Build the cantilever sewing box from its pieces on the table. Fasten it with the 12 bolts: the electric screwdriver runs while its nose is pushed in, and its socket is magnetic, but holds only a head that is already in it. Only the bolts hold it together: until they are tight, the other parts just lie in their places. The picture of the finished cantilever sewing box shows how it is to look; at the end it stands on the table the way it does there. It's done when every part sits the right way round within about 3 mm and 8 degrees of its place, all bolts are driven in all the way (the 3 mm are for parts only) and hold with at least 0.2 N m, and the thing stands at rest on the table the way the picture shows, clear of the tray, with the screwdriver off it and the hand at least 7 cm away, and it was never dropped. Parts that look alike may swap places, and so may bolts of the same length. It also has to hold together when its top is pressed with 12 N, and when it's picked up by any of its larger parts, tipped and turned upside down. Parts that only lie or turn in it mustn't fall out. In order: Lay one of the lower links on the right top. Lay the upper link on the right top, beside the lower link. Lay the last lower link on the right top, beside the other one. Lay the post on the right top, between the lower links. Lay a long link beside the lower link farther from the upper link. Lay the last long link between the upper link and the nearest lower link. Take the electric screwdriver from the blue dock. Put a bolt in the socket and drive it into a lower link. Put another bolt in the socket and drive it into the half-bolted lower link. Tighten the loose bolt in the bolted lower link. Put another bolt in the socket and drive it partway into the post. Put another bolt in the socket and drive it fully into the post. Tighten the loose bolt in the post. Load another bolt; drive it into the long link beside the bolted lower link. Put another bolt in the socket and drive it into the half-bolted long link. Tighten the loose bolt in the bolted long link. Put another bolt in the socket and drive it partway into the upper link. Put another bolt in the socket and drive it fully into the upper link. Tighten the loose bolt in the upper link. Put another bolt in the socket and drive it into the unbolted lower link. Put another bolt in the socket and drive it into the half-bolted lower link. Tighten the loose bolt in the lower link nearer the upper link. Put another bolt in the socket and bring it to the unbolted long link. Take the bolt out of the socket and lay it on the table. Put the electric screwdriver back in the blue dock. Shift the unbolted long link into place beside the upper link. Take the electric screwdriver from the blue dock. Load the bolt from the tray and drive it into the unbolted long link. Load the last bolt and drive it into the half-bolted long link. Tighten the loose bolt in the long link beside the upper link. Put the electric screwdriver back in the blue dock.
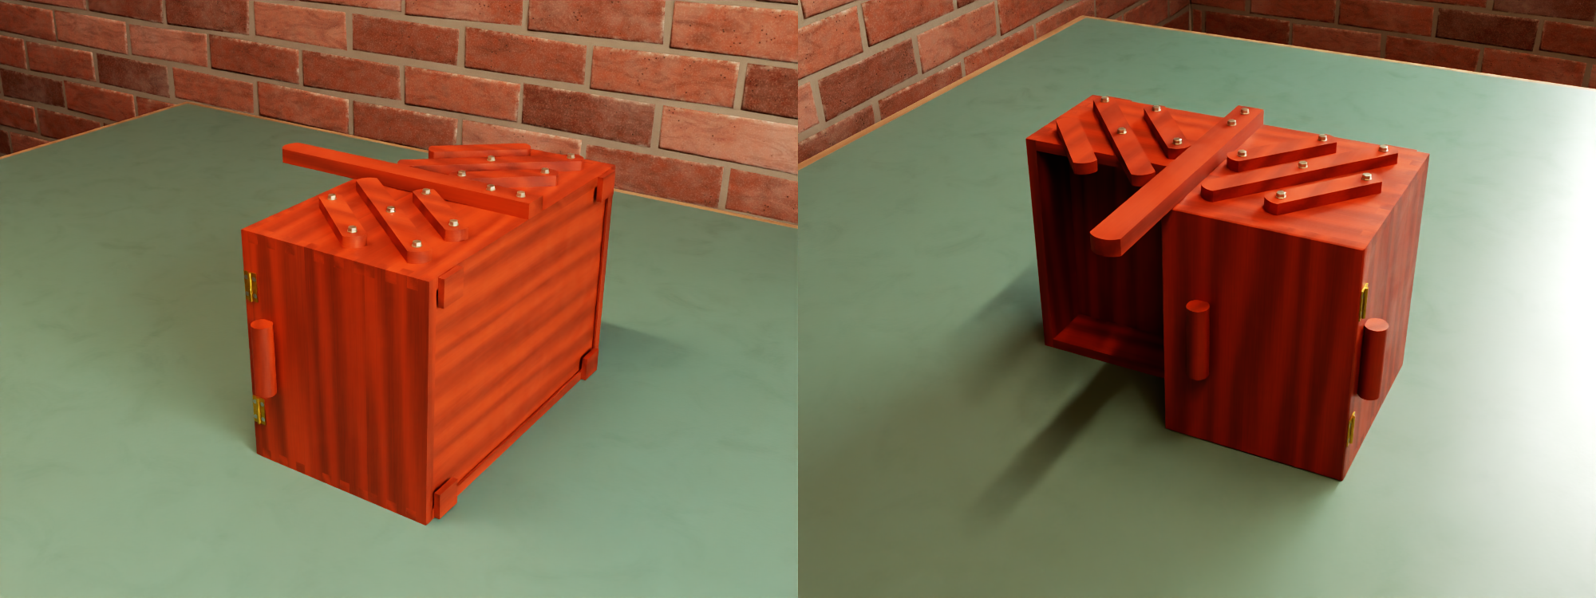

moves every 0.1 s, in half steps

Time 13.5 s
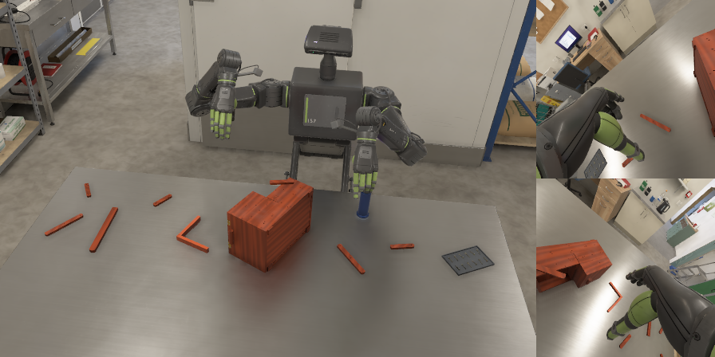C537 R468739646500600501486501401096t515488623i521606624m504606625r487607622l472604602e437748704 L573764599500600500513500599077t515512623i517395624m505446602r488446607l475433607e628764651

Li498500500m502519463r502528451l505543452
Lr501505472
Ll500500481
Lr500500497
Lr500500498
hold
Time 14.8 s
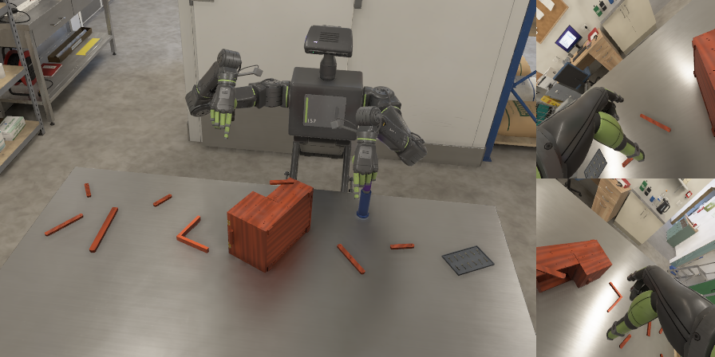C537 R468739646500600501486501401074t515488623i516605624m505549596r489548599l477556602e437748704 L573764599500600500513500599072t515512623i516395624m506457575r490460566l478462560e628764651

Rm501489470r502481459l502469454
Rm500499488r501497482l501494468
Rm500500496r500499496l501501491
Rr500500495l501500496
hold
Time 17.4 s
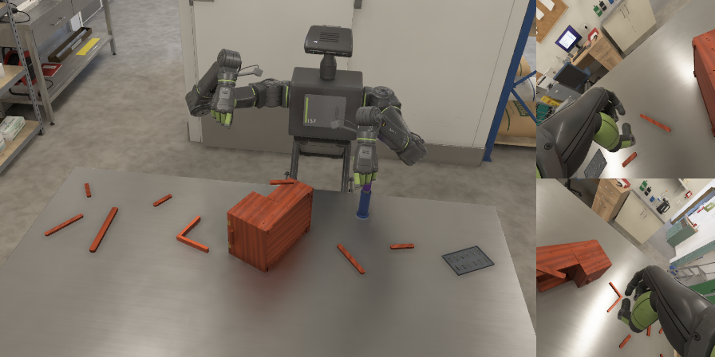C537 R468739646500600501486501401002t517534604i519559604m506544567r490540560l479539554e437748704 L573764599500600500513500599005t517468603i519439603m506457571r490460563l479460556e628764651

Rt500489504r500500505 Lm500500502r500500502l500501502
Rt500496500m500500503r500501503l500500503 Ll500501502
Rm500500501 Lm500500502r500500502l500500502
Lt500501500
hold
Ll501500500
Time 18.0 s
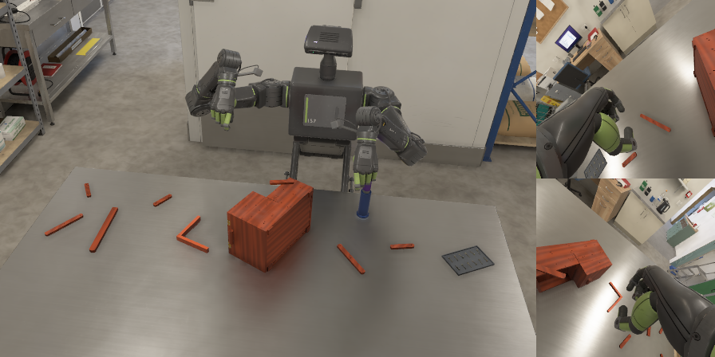C537 R468739646500600501486501401019t517523606i517570608m506544574r490540566l478539560e437748704 L573764599500600500513500599018t517477607i517430608m506457575r490460566l479461560e628764651

hold
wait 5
L506500501
L517510502500498500500e522500505
L531524503e542506510
L548538505498496501500
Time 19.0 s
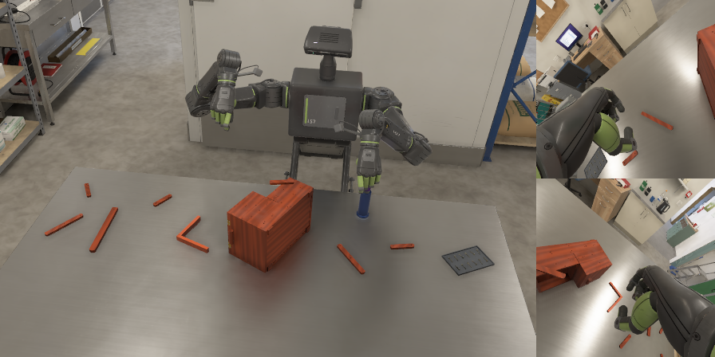C537 R468739646500600501486501401019t517523606i517570608m506544574r490540566l478539560e437748704 L577768599500600500512500599018t517477607i517430608m506457575r490460566l479461560e633765652

L562552506498494501500
L573560507500492500500
L580568506500492500500
L582570505500492500500
L583570506500492500500e568534550
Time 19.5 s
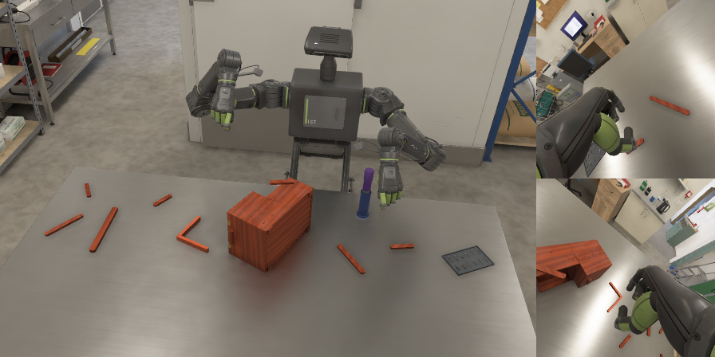C537 R468739646500600501486501401019t517523606i517570608m506544574r490540566l478539560e437749704 L597786600500600499504501600018t517477607i517430608m506457575r490460566l479461560e650777661

L582568505500492500500
R501498502 L582570505500492500500
L580572506501492502500
L583572506500490500500e548530559
L582570505500490500500
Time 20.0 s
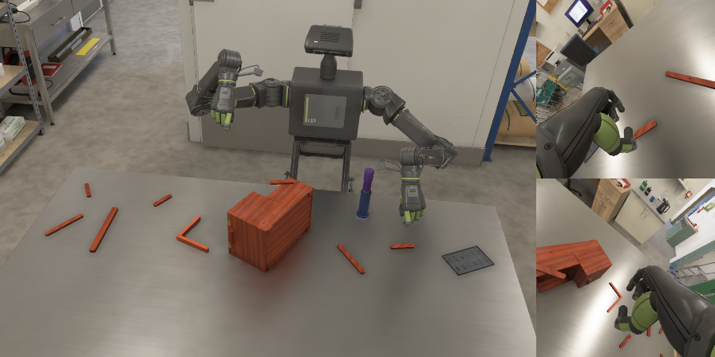C537 R468739646500600501486501401019t517523606i517570608m506544574r490540566l478539560e437748704 L618804601500600500497500600018t517477607i517430608m506457575r490460566l479461560e666785677

L579570505500492500500
L576568504500492500500
L563566505500494500500
L534558503500496500500
L507550502
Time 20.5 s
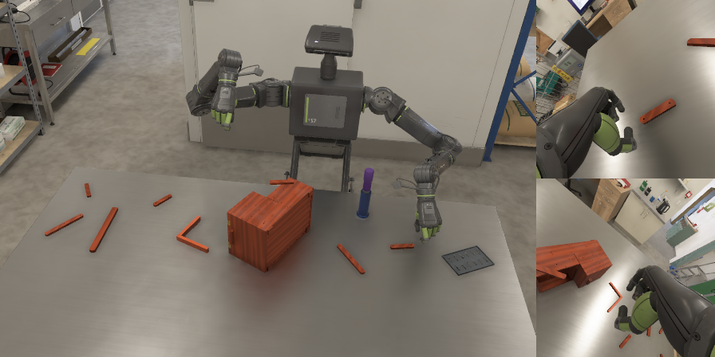C537 R469739646500600501486500401019t517523606i517570608m506544574r490540566l478539560e437748704 L635824602499600500491500600018t517477607i517430608m506457575r490460566l479461560e675788689

L493536501499498498500
L491520502
L494508502
hold
hold
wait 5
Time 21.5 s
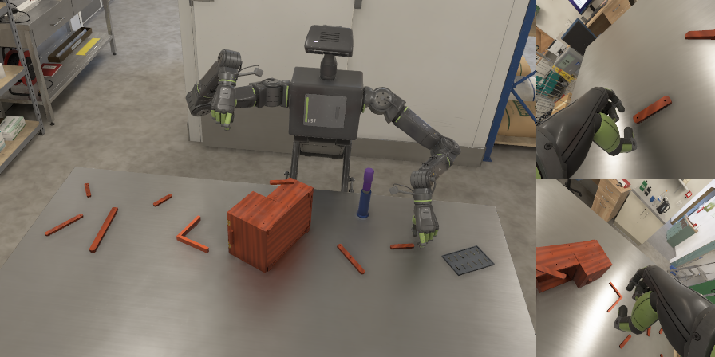C537 R468739646500600501486501401019t517523606i517570608m506544574r490540566l478539560e437748704 L634828601500600500490500600018t517477607i517430608m506457575r490460566l479461560e674790689

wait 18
L498498501
L496500501
L493500501
L493502501
L493502501
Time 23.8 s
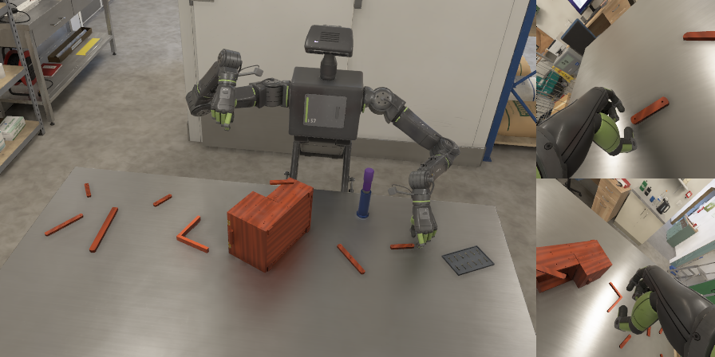C537 R468739646500600501486501401019t517523606i517570608m506544574r490540566l478539560e437748704 L632829601500600500490500600018t517477607i517430608m506457575r490460566l479461560e673791689

L493504501
L493504501
L490504500
L490504500
L490504500
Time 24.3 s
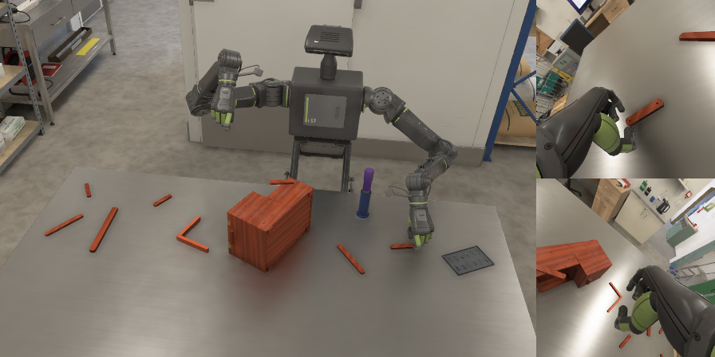C537 R468739646500600501486501401019t517523606i517570608m506544574r490540566l478539560e437748704 L630830601500600500490500600018t517477607i517430608m506457575r490460566l479461560e672792688

L491504502
L493504501
L493504501
L494506499
L496508501
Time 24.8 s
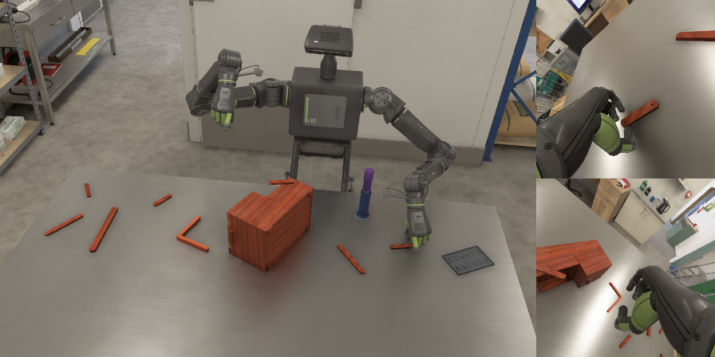C537 R468739646500600501486501401019t517523606i517570608m506544574r490540566l478539560e437748704 L628832601500600500490500600018t517477607i517430608m506457575r490460566l479461560e671794687

L497508503
L500506503
L501506502
L501506502
L498504501
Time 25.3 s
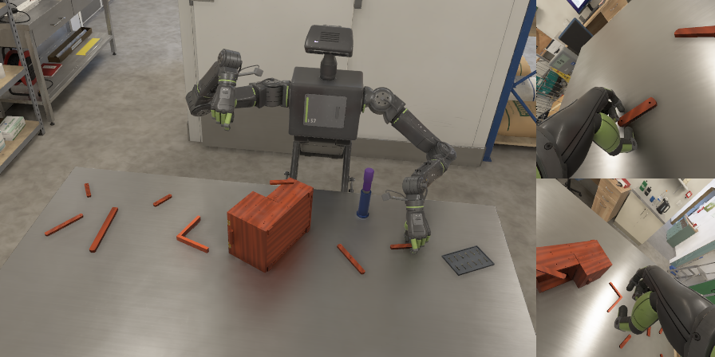C537 R468739646500600501486501401019t517523606i517570608m506544574r490540566l478539560e437748704 L628835601500600500490500600018t517477607i517430608m506457575r490460566l479461560e670795688

L498502501
L500502503
L501504502
L501498502
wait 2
Li499499501
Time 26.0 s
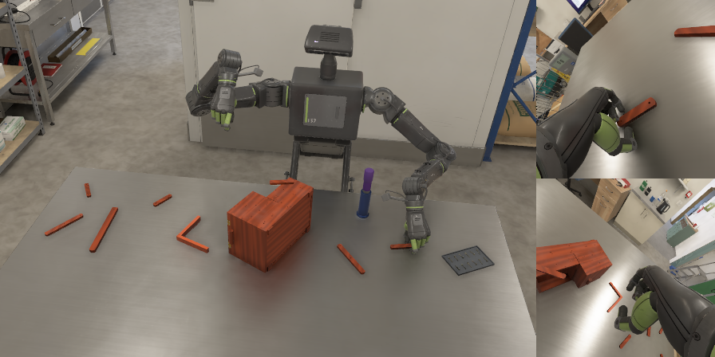C537 R468739646500600501486501401019t517523606i517570608m506544574r490540566l478539560e437748704 L628835601500600499490501600018t517477606i517430607m506457575r490460566l479461560e670795688

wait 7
L501502502
hold
Lt500496500i500504500
Lt500498500i500502500m500500499r500500499
L500502503t500495499i501504499m500500497r500500497l500500498
Lt500494498i501505498
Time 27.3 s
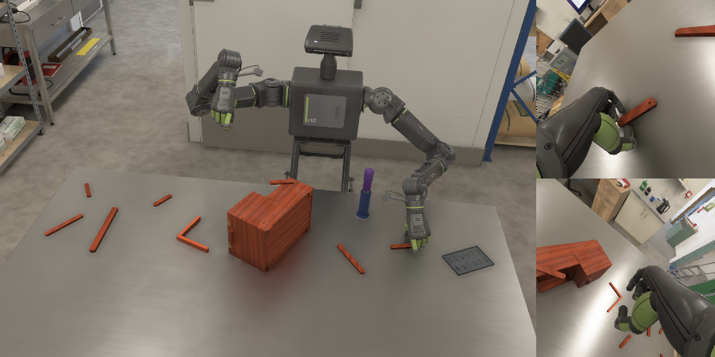C537 R468739646500600501486501401019t517523606i517570608m506544574r490540566l478539560e437748704 L628835601500600499490501600015t517474606i517432607m506457573r490460566l479461559e670795688

L500502503m500500497r500500497l501500497
Li500504499m500500497r500500497
L500502500t500497500i500503500m500500497r500500497l501499497
Lm500500497r500500497
L500502503t501500501i500501501m500500497r500500497l500500498
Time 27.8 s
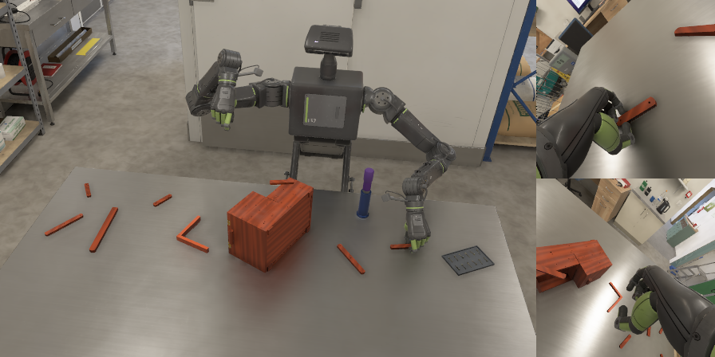C537 R468739646500600501486501401019t517523606i517570608m506544574r490540566l478539560e437748704 L628835601500600499490501600006t517468605i518437605m506457569r490460561l479460555e670795688

Lt500503502i499498502m500500497r500499498l500500498
Lm500499500r500498500l500499500
L500504503m500500503r500499503l500500502
Lt501500501i500500501m500500505r500500504l500501504
Lt501498500i500502500
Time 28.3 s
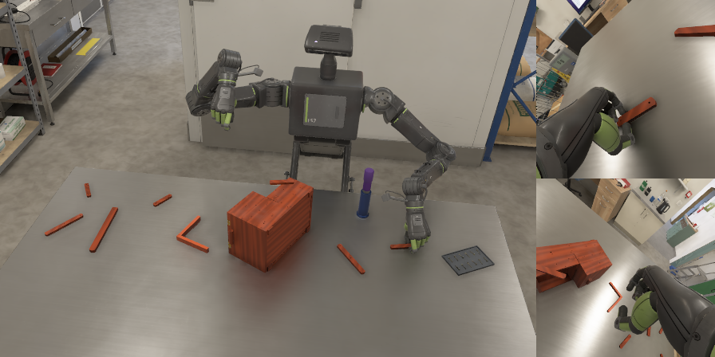C537 R468739646500600501486501401019t517523606i517570608m506544574r490540566l478539560e437748704 L628835601500600499490501600006t517469605i518437606m506457569r490459562l479460556e670795688

L500504503t501495499i501504499m500499499r500499499l500500499
Li501505499m500500497r500500497l501499498
Lt501495499
Lm500500497r500500497l501499498
Li500505499m500500497l500500498
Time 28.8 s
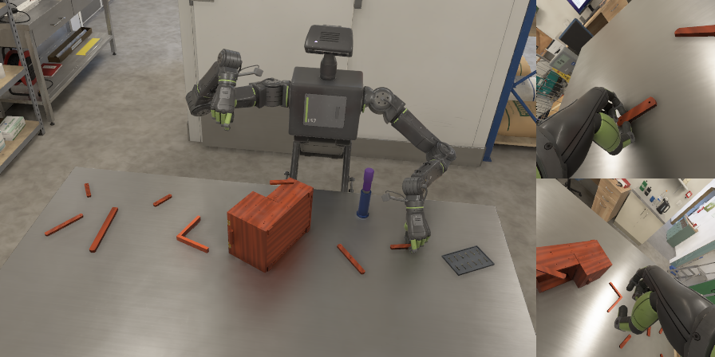C537 R468739646500600501486501401019t517523606i517570608m506544574r490540566l478539560e437748704 L628835601500600499490501600004t518467606i518438607m506457567r491459560l479460555e670795688

Lt500495498m500500497r500499497l500500498
L500504503m500500497l500500498
Lm500499498r499499498l500499498
hold
Lm500499499r499499499
Lr500499499l500499499
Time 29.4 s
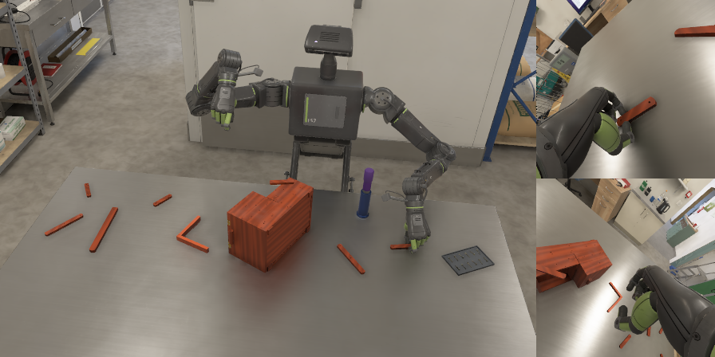C537 R468739646500600501486501401019t517523606i517570608m506544574r490540566l478539560e437748704 L628835601500600499490501600004t518467606i518439607m506455563r490458557l478459551e670795688

Le469552510
hold
Li501505498r500499500
hold
hold
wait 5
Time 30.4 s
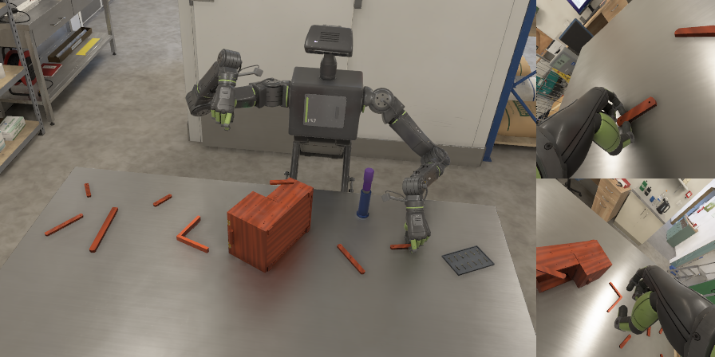C537 R468739646500600501486501401019t517523606i517570608m506544574r490540566l478539560e437748704 L628835601500600499490501600005t518467606i518439607m506455563r490457556l478458551e666801689

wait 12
R504498502500500497500
R510500500499500493500
R514504499500498490500e497502505
R522506498500498484500
R527504498501500479500e495504507
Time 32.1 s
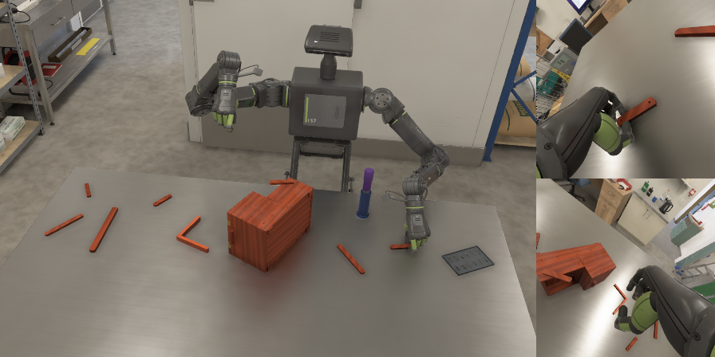C537 R472740645508600501487502401019t517523606i517570608m506544574r490540566l478539560e436749705 L628835601500600499490501600005t518467606i518439607m506455563r490457556l478458551e666801689

R536506499501500473500e493504511
R540506501503500469500
R545506501505500462500e492508512
R551502502507502455500e490506516 Le498502501
R555498507510502450500e490508519
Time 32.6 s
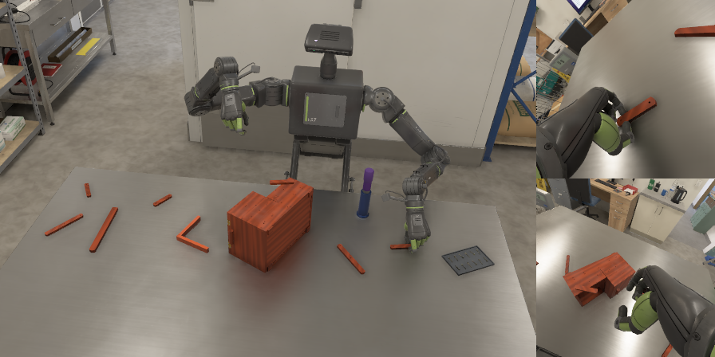C537 R484742644539592504488509401019t517523606i517570608m506544574r490540566l478539560e434750708 L628835600500600499490501600005t518467606i518439607m506455563r490457556l478458551e666801689

R559492511515504446500e493510516
R560484513518508441500e491508518 Li501506498e500502500
R557476515526510434500e490512519
R554464515531510428500e488510523
R547460513537512423500e489514525
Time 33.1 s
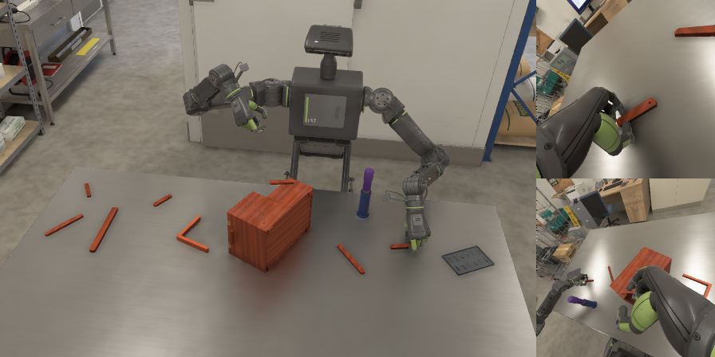C537 R501736648583554514494534406019t517523606i517570608m506544574r490540566l478539560e432753713 L628835601500600499490501600005t517467606i518439607m506455563r490457556l478458551e666801689

R537446511545514419500e488512526
R525438505553516417500 Le498500501
R510430497560516412500e489508530
R492432491565516412500 Le499506498
R475426492565512415500e488500539
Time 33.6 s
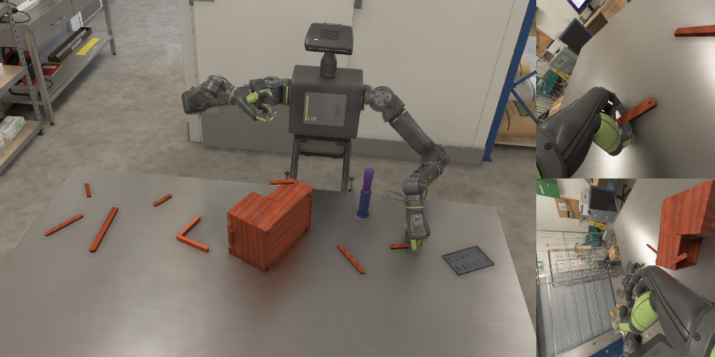C537 R507718648598480509520568429019t517523606i517570608m506544574r490540566l478539560e429756719 L628835601500600499490501600005t517467606i518439607m506455563r490457556l478458551e666801689

R466434497566506420500 Le500508497
R455430499564504421500e489490546
R446444498566500422500 Le500510497
R437444493566498422500e490488547
R428464485569496420500 Lt501494498e500510497
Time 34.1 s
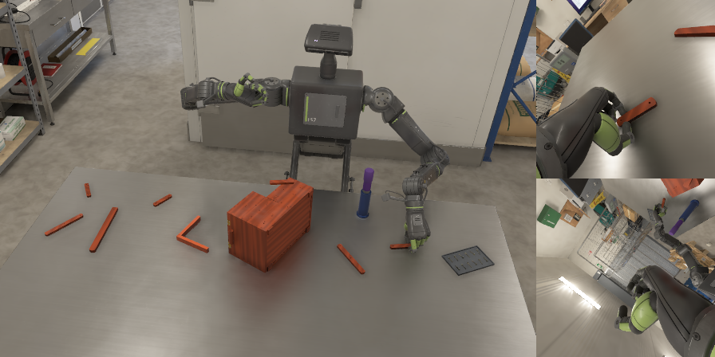C537 R492697645552421467576561476019t517523606i517570608m506544574r490540566l478539560e427756730 L628835601500600499490501600005t517467605i518439607m506455563r490457556l478458551e666801689

R421470480567496418500e494490549
R418494477569494417500 Le502508496
R416502476568494416500e495492548
R424518477566492417500 Le500508497
R446512482552494428500
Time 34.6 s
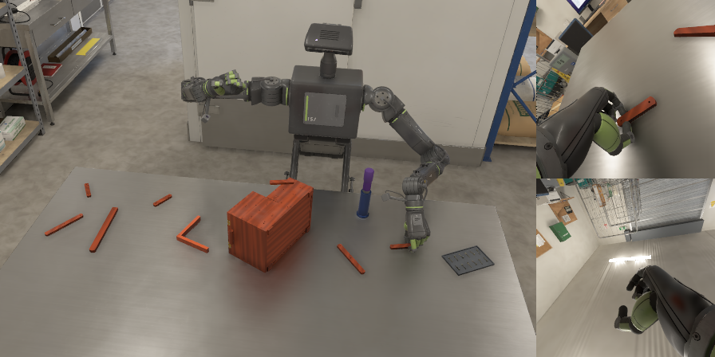C537 R467695638496440420600493500019t517523606i517570608m506544574r490540566l478539560e425756742 L628835601500600499490501600005t518467606i518439607m506455563r490457556l478458551e666801689

R473512489538498448500
R489506493529498460500
R495510497529498466500
R491524495535498464500
R484544490547498453500e500506513
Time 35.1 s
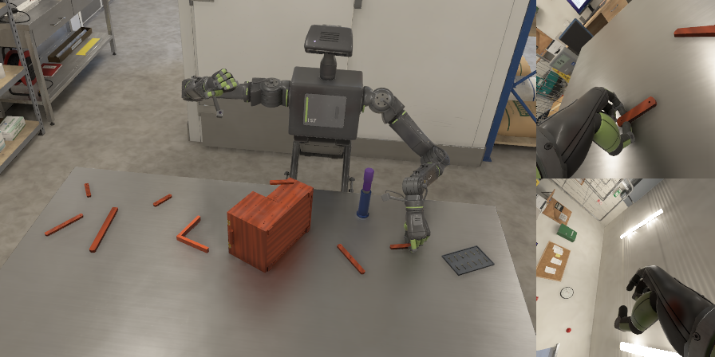C537 R461701635480475405589454493019t517523606i517570608m506544574r490540566l478539560e425757745 L628835601500600499490501600005t518467606i518439607m506455563r490457556l478458551e666802689

R484564487555498447500
R491580492561498445500
R495590497566498445500
R497602503568500447500e501488520
R502606512567500450500
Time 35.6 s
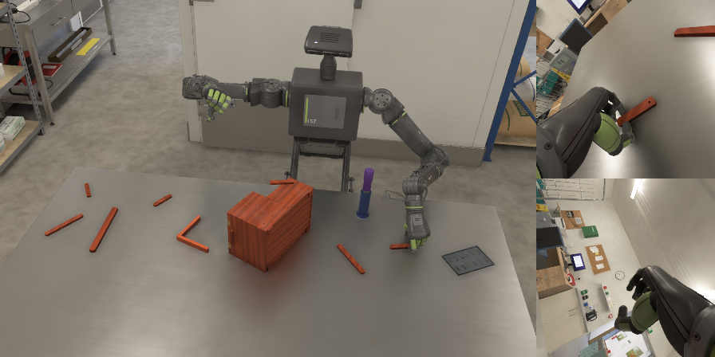C537 R458723634483533407561430463019t517523606i517570608m506544574r490540566l478539560e426756749 L628835601500600499490501600005t518467606i518439607m506455563r490457556l478458551e666802689

R504600520565502454500e502482522
R509590526559504459500
R513578531555504463500e503482516
R515572537553504467500 Le500508497
R513562538550506472500e503484513
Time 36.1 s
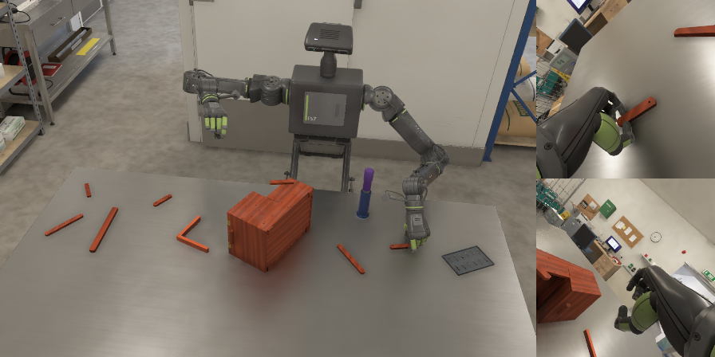C537 R461752643507583444529445422019t517523606i517570608m506544574r490540566l478539560e426753754 L628835601500600499490501600005t518467606i518439607m506455563r490457556l478458551e666801689

R512556539545506476500 Le500508497
R511546535540506480500e506472516
R508542532536504483500 Le500508497
R507528528528504487500e505476512
R505524522521504491500
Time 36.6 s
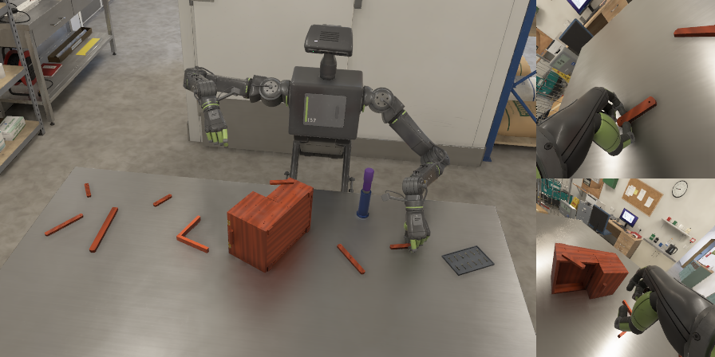C537 R464766654522594475517471406019t517523606i517570608m506544574r490540566l478539560e427749757 L627835601500600499490501600005t518467606i518439607m506455563r490457556l478458551e666802689

R504512515513502494500
hold
R501500502503500500500
hold
hold
